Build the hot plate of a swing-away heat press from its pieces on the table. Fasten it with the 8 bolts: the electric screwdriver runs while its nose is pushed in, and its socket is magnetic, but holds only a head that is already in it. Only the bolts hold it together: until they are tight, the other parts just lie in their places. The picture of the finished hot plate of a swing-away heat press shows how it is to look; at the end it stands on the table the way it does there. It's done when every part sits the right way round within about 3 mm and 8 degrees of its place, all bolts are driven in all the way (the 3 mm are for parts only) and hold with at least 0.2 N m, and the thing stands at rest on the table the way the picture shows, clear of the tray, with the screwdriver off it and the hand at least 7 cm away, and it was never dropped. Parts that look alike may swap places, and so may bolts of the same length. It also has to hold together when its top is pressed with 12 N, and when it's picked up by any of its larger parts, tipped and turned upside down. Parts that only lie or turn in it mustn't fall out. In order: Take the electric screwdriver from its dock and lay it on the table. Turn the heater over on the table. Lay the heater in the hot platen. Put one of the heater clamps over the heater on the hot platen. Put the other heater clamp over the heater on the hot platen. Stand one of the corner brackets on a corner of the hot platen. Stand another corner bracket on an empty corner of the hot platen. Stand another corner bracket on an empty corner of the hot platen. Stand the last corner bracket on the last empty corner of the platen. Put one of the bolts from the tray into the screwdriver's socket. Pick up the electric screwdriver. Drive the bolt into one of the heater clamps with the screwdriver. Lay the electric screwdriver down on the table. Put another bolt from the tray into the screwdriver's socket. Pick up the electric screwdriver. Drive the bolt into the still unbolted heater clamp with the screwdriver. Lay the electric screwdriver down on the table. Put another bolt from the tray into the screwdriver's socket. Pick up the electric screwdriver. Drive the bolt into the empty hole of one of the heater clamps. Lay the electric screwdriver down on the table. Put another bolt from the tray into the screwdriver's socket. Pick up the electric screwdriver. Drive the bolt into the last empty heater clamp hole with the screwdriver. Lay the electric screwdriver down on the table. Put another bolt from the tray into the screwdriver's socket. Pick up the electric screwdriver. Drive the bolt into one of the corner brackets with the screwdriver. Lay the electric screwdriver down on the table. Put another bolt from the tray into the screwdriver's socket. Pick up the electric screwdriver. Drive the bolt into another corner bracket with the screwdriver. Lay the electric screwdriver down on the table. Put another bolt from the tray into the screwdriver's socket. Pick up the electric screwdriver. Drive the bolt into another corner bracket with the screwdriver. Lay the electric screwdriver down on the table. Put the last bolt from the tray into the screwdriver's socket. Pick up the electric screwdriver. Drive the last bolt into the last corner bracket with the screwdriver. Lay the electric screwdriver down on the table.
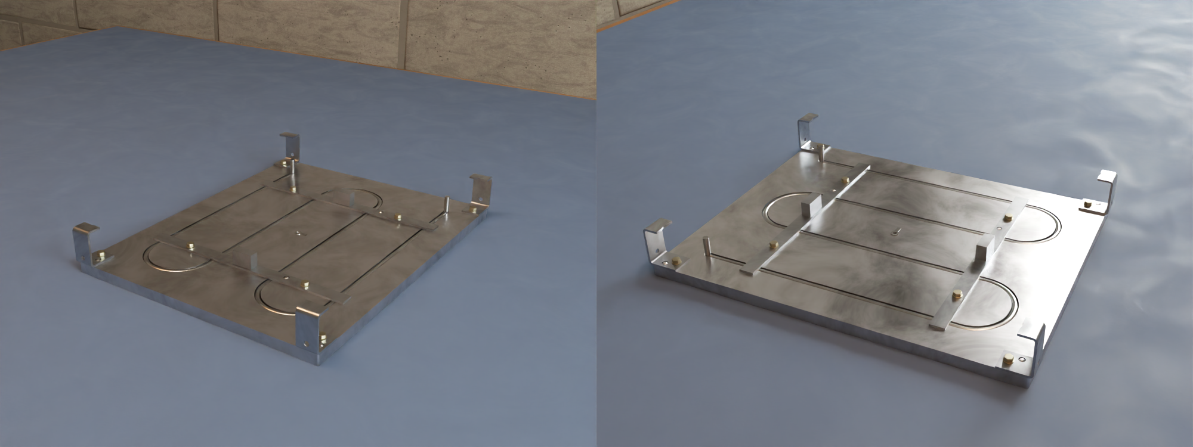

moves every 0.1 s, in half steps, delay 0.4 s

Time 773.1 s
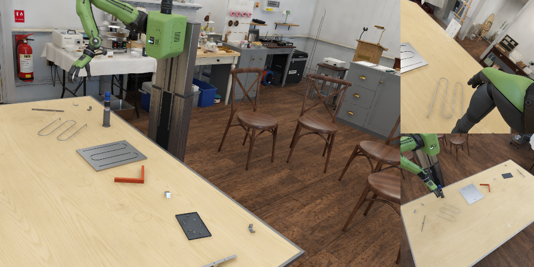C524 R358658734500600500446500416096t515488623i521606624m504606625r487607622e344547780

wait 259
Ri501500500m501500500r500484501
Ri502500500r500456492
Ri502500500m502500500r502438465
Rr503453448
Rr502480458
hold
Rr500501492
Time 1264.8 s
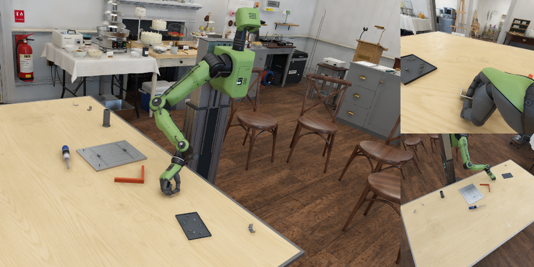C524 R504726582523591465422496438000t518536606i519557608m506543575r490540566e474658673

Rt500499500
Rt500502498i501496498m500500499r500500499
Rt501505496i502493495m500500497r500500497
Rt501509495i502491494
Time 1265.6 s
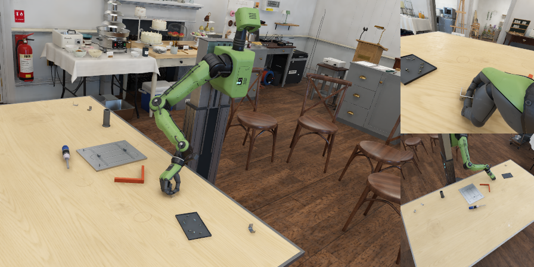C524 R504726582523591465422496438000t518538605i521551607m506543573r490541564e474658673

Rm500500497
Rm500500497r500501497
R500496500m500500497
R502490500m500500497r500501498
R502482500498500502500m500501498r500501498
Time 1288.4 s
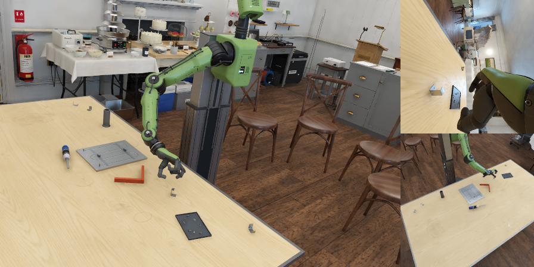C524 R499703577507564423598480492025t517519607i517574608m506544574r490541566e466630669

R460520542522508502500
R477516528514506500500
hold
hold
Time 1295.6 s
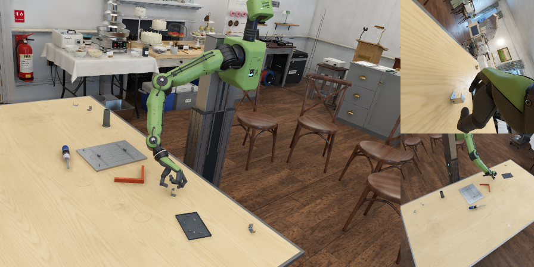C524 R503717579502581442597485483025t517519607i517574608m506544574r490541566e475625656

hold
hold
hold
hold
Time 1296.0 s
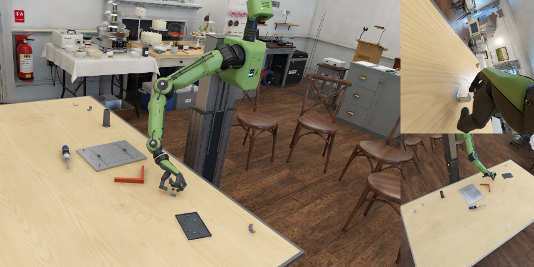C524 R502720579500579438597486482025t517519607i517574608m506544574r490541566e477631659

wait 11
R502502500498502500500
R502506500498504500500
R502510500500506500500
R502510500500506500500
R502508500
R500504500500502500500
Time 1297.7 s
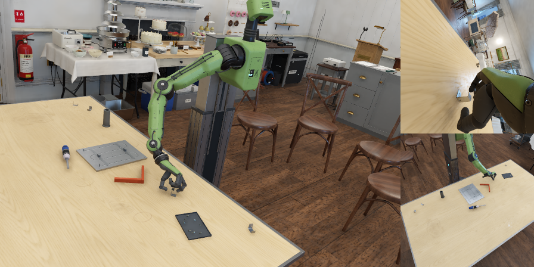C524 R502720578499578438597486481025t517519607i517574608m506544574r490541566e478631659

hold
hold
hold
hold
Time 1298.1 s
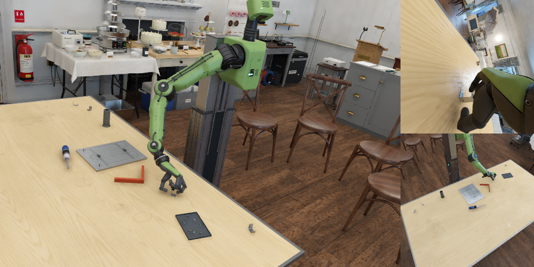C524 R502722578497578437596485478025t517519607i517574608m506544574r490541566e479633660

Rt500505500i500495500
hold
Ri500495500
Ri501495500
Rt501502500i501495500
Rt501502500i501495500
Rt500503500i500495500
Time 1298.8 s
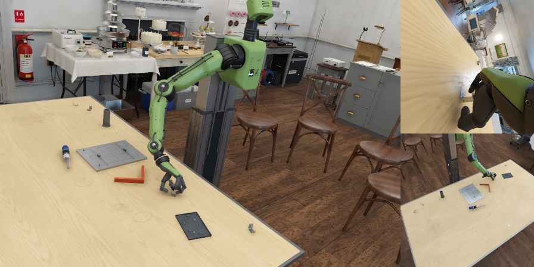C524 R502722578497578438596486477020t517523607i517571608m506544574r490541566e479633660

Rt500503500i500495500
Rt500504500i500494500
Ri501494500
Rt500504500i501494500
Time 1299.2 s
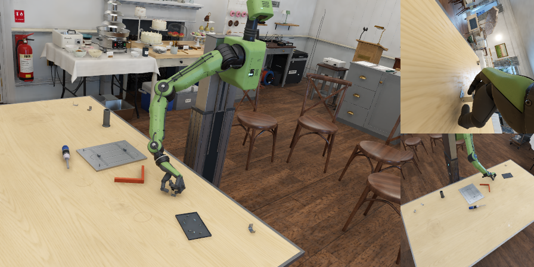C524 R502722578497578438596486477014t517525607i518565608m506544574r490541566e479633660

Rt500504500i501494500
Rt500504500i500494499
Rt500504500i500495499
Rt500504499
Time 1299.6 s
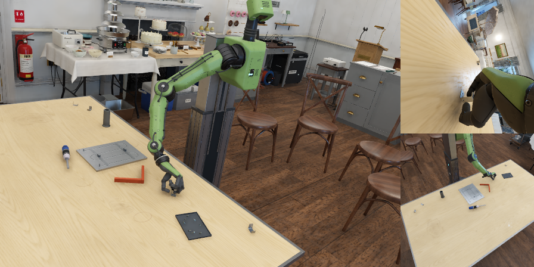C524 R502722578497578438596486477007t517530607i518559609m506544574r490541566e479633660

Rt500504500
Rt500504500
Rt500499500
Rt501502498i501496498m500500499
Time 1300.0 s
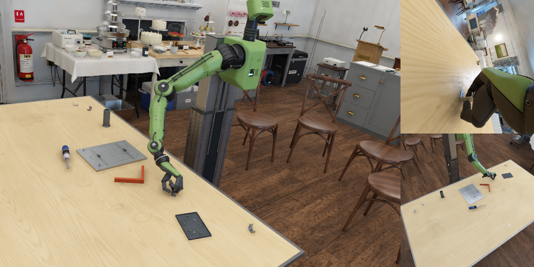C524 R502722578497578438596486477000t517534607i519552608m506544574r490541566e479633660

Rt501506496i501493496m500500497r500500497
Rt501509495i502491494
Rm500500497r500500497
Rt501510495i502491494m500500497r500500497
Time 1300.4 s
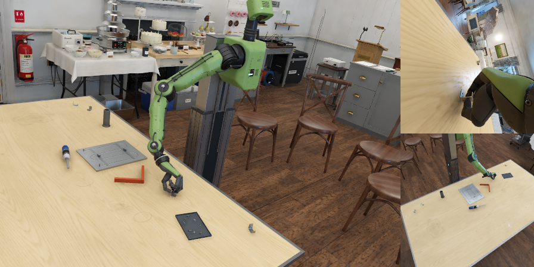C524 R502722578497578438596486477000t517537607i519552608m506544574r490541566e479633660

Rm500500497
Rm500500497r500500497
Rm500500497r500501497
R500496500m500500497
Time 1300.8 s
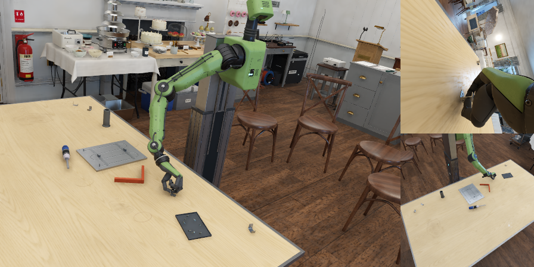C524 R502722578497578438596486477000t518538606i519550608m506544571r490541563e479633660

R500492500502498500500m500500497r500501498
R500484500504496499500m500500497r500501498
R500478500506494499500m500501498
R500478500506494499500r500501499
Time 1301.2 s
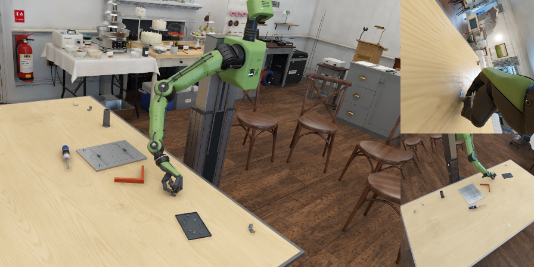C524 R502722578497578438596486477000t518538606i519550608m506544567r490541559e479633660

R500480500506494499500
R500486500
hold
hold
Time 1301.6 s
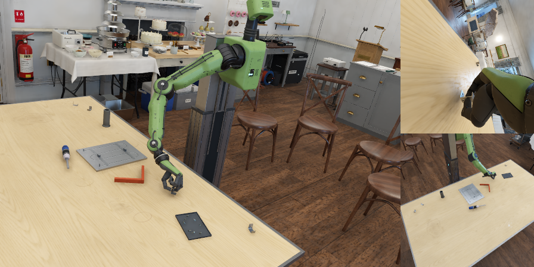C524 R502720578499580440597486479000t517538606i519550608m506544563r490542556e477630658

hold
hold
hold
hold
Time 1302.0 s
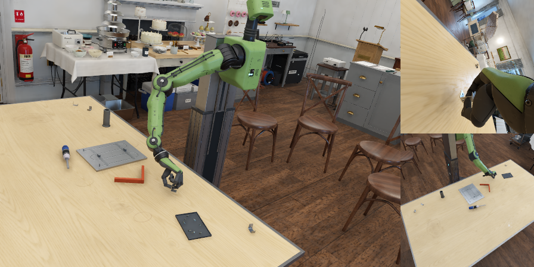C524 R502717578501581442597486482000t517538606i519550608m506545563r490543556e476626657

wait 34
R500492500
R500478500e500478500
R500460500e500460500
R502448502e500448500
R502442502e500442500
R500442502e500444502
R500450502e501452504
R499464504e503466507
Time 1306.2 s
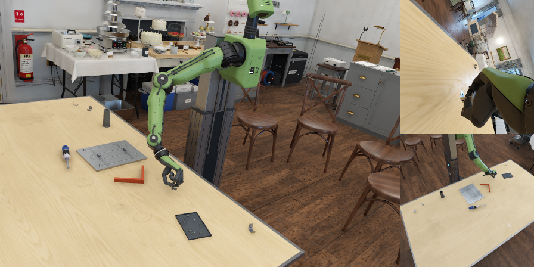C524 R502713578501581442597486481000t517538606i519550608m506545563r490543556e476622657

hold
hold
R500502498
hold
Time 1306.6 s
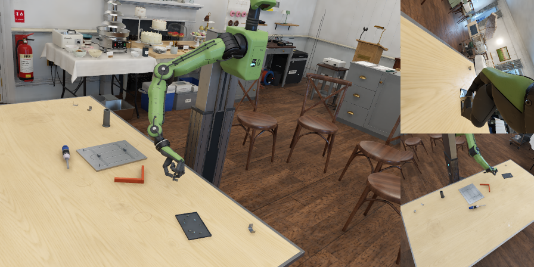C524 R502702578501582442597486482000t517538606i519550608m506545563r490543556e476611656

hold
hold
hold
R495502493504508503500
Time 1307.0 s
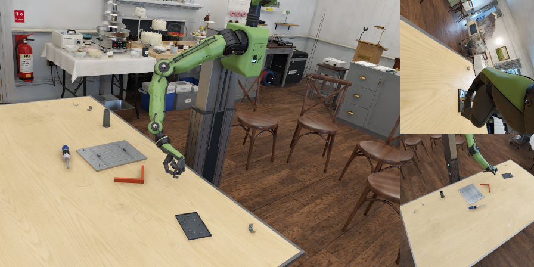C524 R502700579501581442597486481000t517538606i519550608m506545563r490543556e476609657

R488508486509522506500
R483510481511530506500
R481510482511534506500
R478510484511536506500
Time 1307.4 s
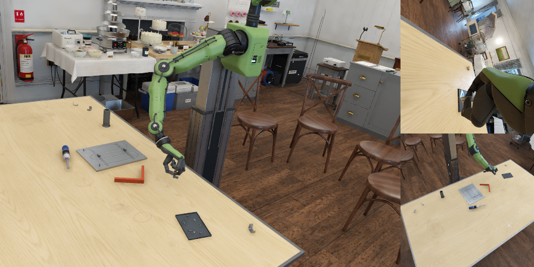C524 R502700578501581442597486481000t517538606i519550608m506545563r490543556e476609657

R478510486510536504500
R478508488508536503500
R479506490508536503500
R479504490507536505500
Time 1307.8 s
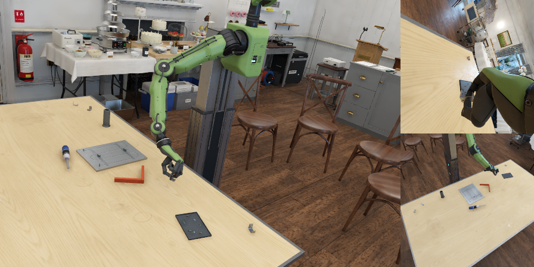C524 R498702576487585449592491463000t517538606i519550608m506545563r490543556e476609656

R479502492505536505500
R479502494504538503500
R478502498504538503500
R477502502502536502500
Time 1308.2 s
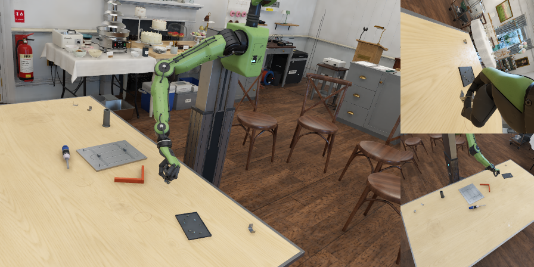C524 R493704574473588460580497440000t517538606i519550608m506545563r490543556e476609656

R477502504502536502500
R479500506502536502500
R478498510499536504500
R480496513499536504500
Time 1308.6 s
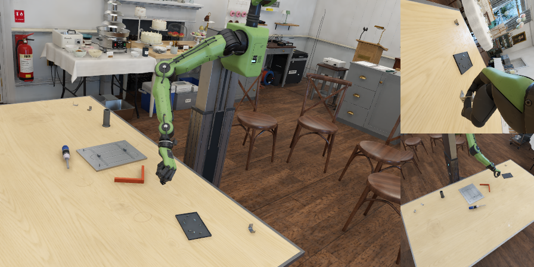C524 R488704573462588472560501420000t517538606i519550608m506545563r490543556e477610655

R477498516499538504500
R476498520498538502500
R478498523497536504500
R477498527497536504500
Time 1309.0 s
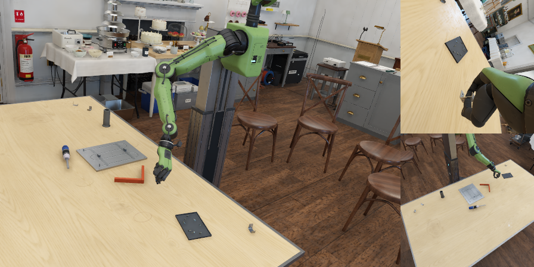C524 R483704575454587484538502407000t517538606i519550608m506545563r490543556e477611656

R479500529497536504500t502509495
R478500533495536505500
R479498537495538505500
R480500543495538505500
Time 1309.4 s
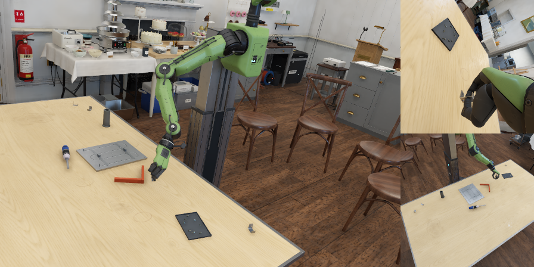C524 R478704580450586495512502401000t517538606i519550608m506545563r490543556e478612656

R480502547495536505500
R481502552497536508500
R482502556497536508500
R483502562495536507500
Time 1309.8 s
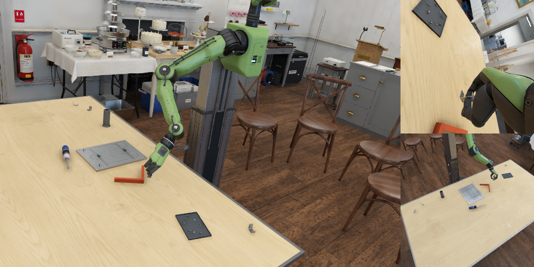C524 R474704587448585507485499401000t517538606i519550608m506545563r490543556e478613658

R486502569495536507500
R489504575496536510500
R492504580496536510500
R493506586496536510500
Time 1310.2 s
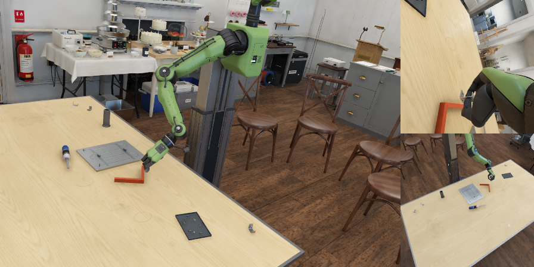C524 R470704598448583518460494409000t517538606i519550608m506545563r490543556e478616662

R496508595496536510500
R499510601498534510500
R505510602498534510500
R506508605500534510500
